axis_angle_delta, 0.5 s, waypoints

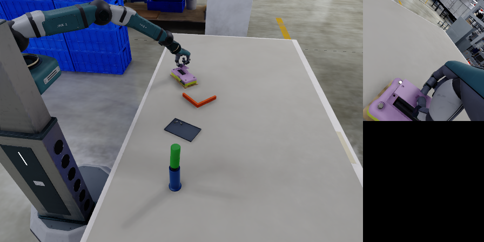R 577 -565 835, 3 1 -100, 63 -78 1, 0, tips 18 35 106, 19 54 108, 7 45 63. Base. Camera -715 -733 1551, 74 10 -66, 14 -99 0

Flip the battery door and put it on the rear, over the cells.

position: 0.1 0.0 0.0; rotation: 0.46 0.78 0.42 0.1; thumb: 0.1 0.3 -0.1; index: 0.1 -0.4 -0.2; middle: 0.0 0.0 0.0
base: -1.2 0.0 0.0
